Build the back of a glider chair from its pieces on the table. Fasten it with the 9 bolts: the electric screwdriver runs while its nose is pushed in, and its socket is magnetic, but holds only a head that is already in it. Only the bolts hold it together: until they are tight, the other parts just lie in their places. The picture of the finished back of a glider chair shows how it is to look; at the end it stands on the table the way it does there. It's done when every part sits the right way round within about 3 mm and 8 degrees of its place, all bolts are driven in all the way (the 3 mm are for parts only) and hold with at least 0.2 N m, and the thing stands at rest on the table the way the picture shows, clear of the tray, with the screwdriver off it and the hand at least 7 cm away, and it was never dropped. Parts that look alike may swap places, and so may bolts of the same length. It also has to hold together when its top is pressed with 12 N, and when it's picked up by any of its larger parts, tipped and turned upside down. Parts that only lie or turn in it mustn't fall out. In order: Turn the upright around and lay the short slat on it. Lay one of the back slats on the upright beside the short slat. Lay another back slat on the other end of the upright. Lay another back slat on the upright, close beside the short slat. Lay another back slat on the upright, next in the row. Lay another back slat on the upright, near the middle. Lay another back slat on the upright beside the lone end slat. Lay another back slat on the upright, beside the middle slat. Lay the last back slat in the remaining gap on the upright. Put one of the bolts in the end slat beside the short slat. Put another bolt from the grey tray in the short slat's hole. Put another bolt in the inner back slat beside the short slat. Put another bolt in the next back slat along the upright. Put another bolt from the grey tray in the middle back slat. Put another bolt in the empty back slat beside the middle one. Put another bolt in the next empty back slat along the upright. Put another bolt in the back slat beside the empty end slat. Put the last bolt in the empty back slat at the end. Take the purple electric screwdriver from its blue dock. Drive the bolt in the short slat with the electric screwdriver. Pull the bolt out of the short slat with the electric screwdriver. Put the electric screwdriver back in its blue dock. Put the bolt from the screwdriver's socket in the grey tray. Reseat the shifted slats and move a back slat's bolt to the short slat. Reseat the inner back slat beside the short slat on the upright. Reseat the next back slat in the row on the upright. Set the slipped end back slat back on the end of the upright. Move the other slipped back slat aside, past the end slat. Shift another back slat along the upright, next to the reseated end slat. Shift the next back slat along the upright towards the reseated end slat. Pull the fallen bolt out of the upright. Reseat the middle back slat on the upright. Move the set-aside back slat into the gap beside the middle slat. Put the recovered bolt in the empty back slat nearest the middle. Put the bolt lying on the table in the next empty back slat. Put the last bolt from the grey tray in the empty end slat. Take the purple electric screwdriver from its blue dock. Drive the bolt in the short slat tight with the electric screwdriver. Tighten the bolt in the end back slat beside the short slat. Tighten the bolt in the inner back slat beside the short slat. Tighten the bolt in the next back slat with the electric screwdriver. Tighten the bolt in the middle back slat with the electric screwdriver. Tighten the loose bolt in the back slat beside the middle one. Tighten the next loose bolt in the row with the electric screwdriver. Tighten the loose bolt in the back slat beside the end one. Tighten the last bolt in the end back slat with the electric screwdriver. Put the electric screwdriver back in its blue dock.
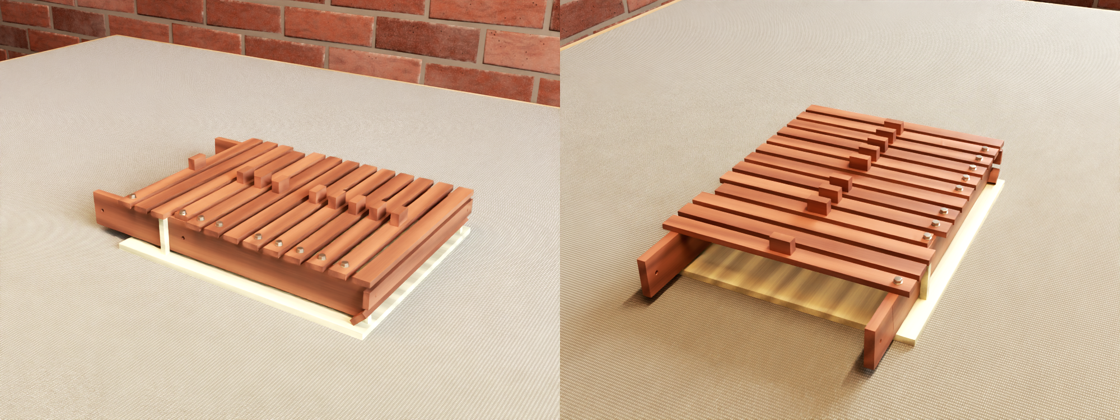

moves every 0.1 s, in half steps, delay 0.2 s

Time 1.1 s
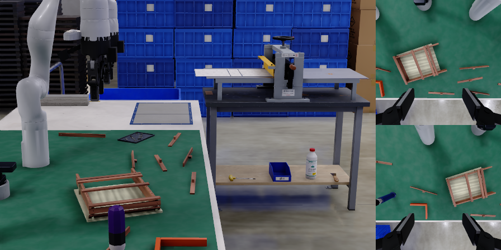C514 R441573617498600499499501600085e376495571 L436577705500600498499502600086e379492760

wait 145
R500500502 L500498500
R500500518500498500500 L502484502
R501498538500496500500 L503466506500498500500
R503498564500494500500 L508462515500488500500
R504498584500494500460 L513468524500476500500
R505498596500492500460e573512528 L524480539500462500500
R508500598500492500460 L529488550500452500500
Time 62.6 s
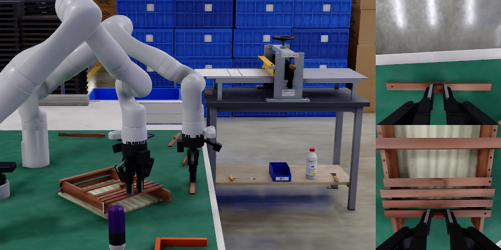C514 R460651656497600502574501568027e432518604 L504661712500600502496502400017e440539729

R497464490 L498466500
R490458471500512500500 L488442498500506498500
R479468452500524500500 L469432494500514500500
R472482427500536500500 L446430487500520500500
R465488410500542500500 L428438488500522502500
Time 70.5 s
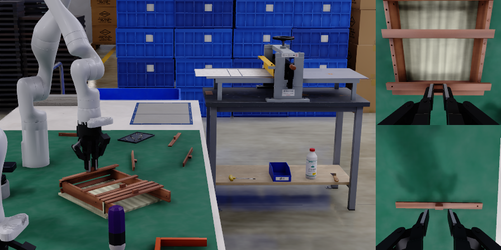C514 R400654509502600502487502401036e381508543 L420647699501600502427502432017e393502730

R500512500
R500508500 L500504502
hold
L500502500
L500502500
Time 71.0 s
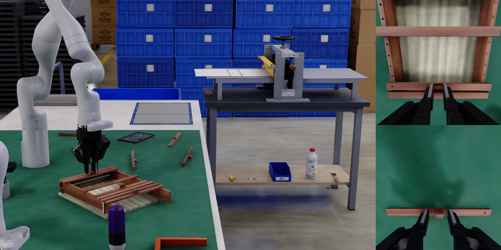C514 R400661508502600501486502401036e383511539 L420650699501600502427502432017e395503729

L502502502
hold
L502502502
L500502502
hold
hold
R500500500500500500476 L498502500
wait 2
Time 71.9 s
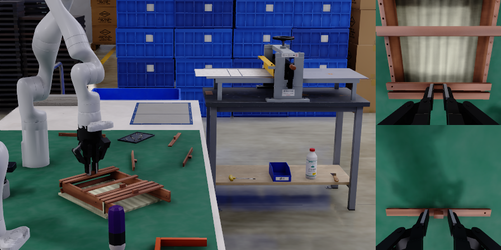C514 R400661508502600501486502401036e383511539 L420650699501600502427502432017e395503729

hold
hold
R500500500500500500494
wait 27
L500502500500500500514
L500502500500500500511
hold
hold
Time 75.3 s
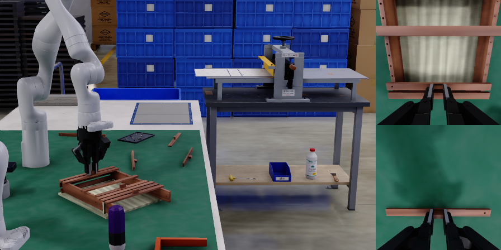C514 R400661508502600501486502401017e383511539 L420650699501600502427502432017e395503729

R500496502 L500496500
R500478502 L500480500
R501458506 L503464506500498500508
R507446521500490500500 L512460527500490500500
R512448543500478500500 L520466554500480500500
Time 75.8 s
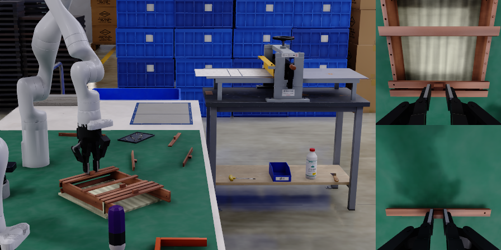C514 R400659509502600501486502401017e383510541 L420649699501600502427502432028e394502730

R517452566500466500500 L527480577500472500500
R522458586500460502500 L530494589500468502500
R525464595500458502500 L536500596500468502500
R527470595500458500500 L536500596500468500500
R530476597502456500500 L537500594500468498500
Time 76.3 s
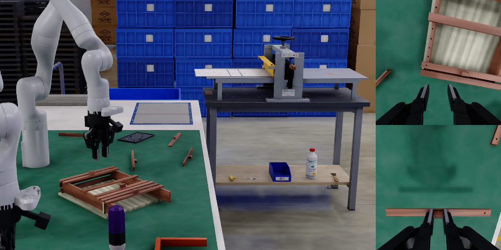C514 R404646522502600501509501400017e379500556 L426642714501600502441502419036e391498741

R530480599502456500500 L537502594500468500500
R528482601502458500500 L536500596500468500500
R526484601502458500500 L534502596500468500500
R526488603500458500500 L531504595500466500500
R526494603500456500500 L533506592500468500500
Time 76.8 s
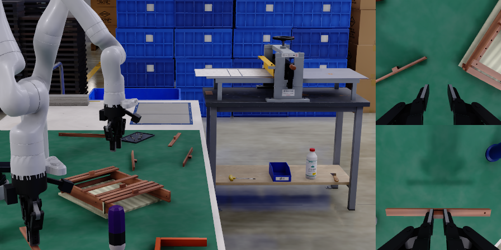C514 R412639551501600502551501414017e376494573 L436642743500600502471502404036e394497751

R528498601502456500500 L533508590502468500500
R528498603502458500500 L532514584502470500500
R527498605502458500500 L528522571500474498500
R526500603502456500500 L522526554500480498500
R528500601502456500500 L512526531502488500500
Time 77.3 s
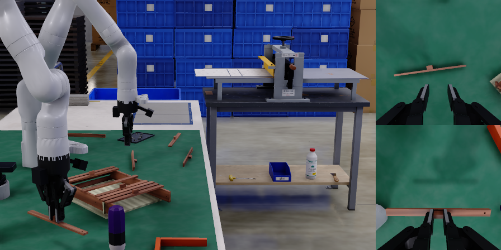C514 R420637579500600502580501441017e377492583 L445644766500600502500502400036e401499759

R530500601502458500500 L506522513502492500500
R528500601502458500500 L501516504
R528500601502458500500 L500508500
R528502601502456500500
R530504601500456500500
